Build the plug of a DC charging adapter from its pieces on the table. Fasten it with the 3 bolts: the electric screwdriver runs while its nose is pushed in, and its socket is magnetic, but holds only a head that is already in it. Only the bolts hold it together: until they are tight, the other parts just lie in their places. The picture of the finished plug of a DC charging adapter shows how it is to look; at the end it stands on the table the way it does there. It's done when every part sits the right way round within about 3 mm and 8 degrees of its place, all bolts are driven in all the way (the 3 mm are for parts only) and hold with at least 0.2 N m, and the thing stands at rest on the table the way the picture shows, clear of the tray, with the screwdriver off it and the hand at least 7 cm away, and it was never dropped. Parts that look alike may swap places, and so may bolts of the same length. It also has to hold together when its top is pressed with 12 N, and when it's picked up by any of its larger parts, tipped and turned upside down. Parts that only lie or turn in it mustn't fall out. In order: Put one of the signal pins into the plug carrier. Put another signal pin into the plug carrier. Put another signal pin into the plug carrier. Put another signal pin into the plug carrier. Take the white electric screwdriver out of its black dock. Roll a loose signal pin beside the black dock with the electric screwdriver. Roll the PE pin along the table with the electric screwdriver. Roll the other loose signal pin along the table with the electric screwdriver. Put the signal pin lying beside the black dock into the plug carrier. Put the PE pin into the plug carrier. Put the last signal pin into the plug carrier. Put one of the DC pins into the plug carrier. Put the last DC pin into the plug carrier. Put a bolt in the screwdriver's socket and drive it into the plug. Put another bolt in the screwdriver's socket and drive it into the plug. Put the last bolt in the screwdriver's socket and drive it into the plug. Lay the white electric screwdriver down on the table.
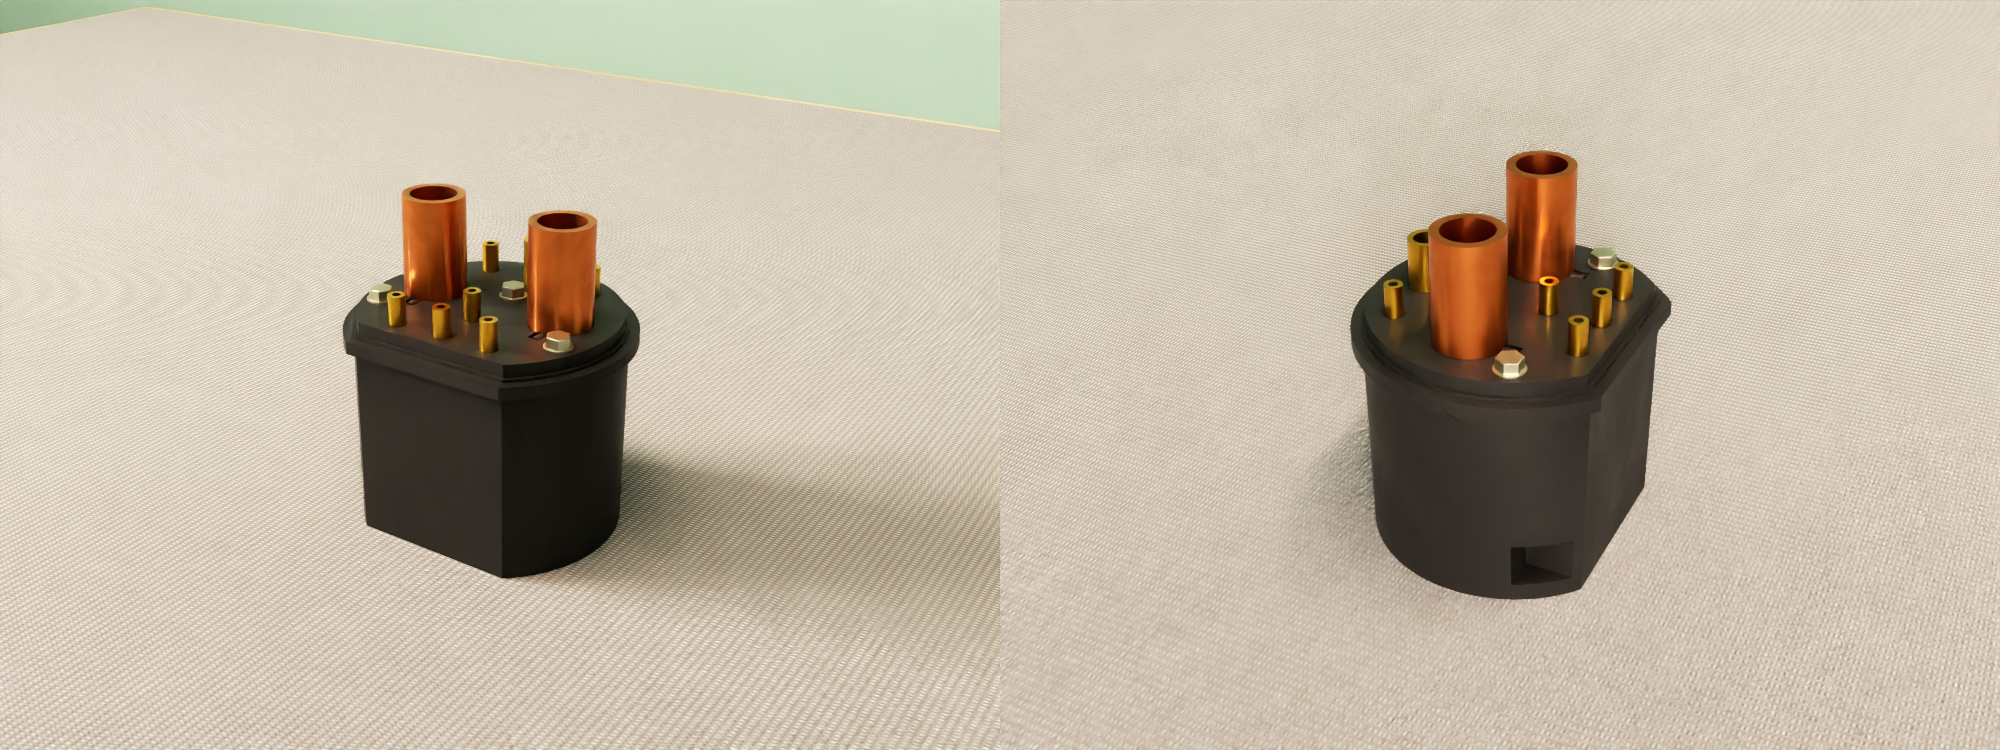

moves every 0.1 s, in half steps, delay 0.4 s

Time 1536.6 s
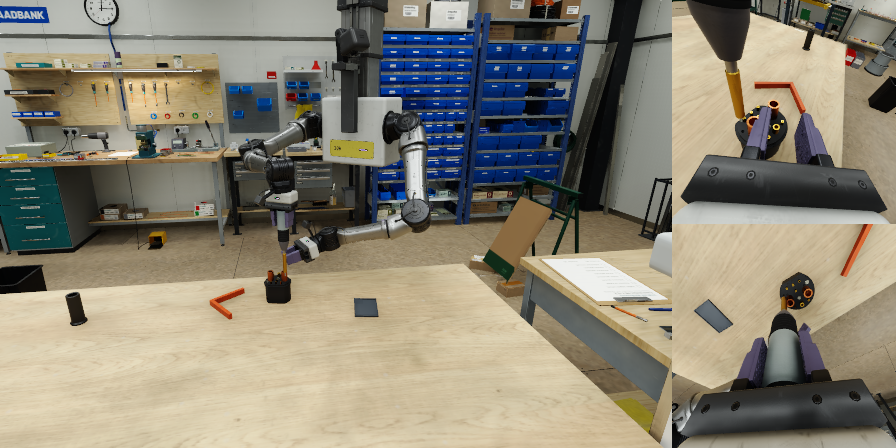C519 R452601555499600501407498538037e417554628 L449637570414523454453498588032e567602581

L482510492497464502500
L482508492497464502500
L483508491498462501500
L483508491498464501500
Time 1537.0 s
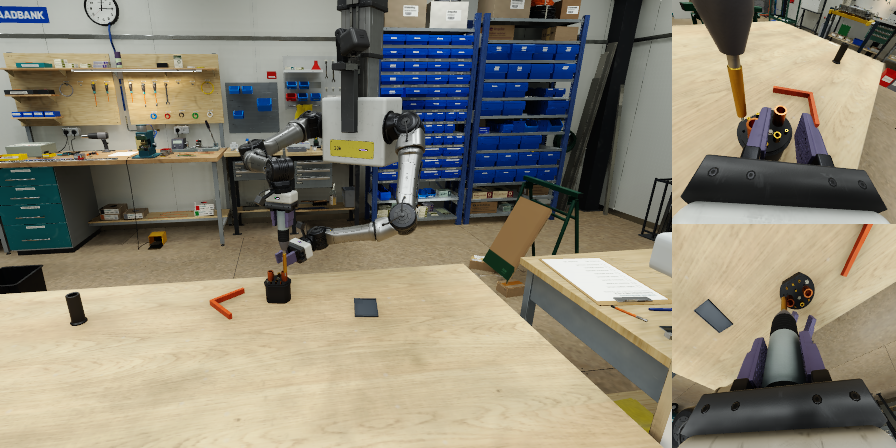C519 R452601555499600501407498538037e417554628 L445639568430521432430498571032e557608590

L487506493498472501500
L492504498498482501500
L497502499500490500500
hold
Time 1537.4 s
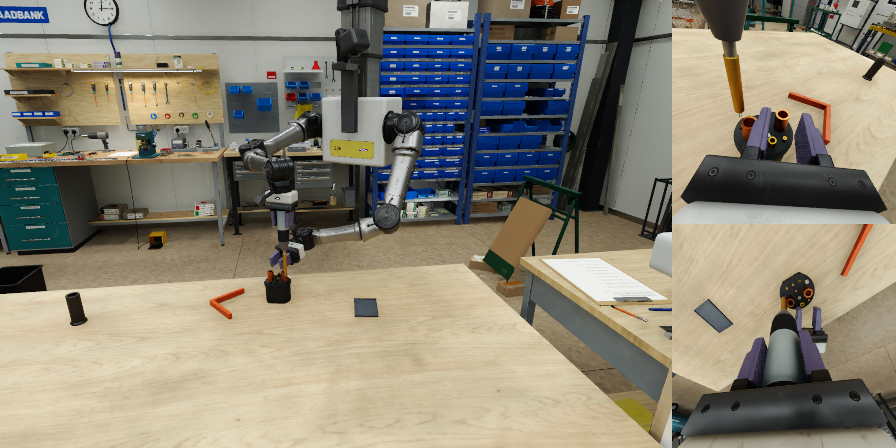C519 R452601555499600501407498538037e417554628 L441641566451519415413499550032e544611600

hold
hold
hold
hold
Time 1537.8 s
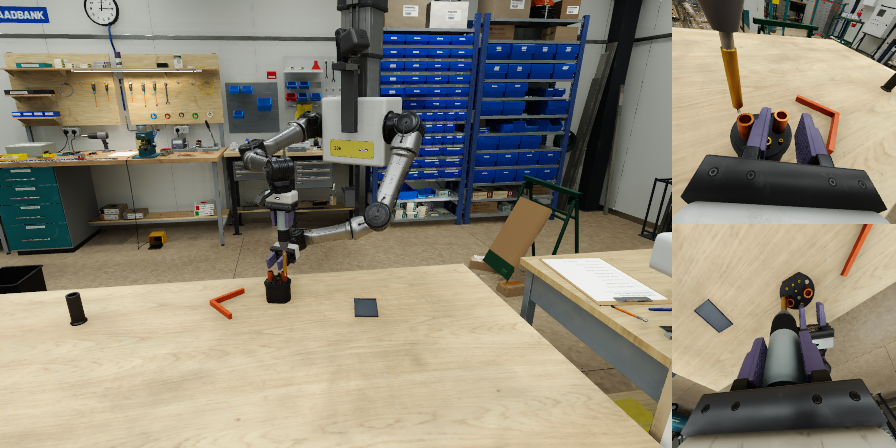C519 R452601555499600501407498538037e417554628 L440642566462518409408499539032e535611606

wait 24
L498500497
L497502490
L493504483
L490508474
L490510469
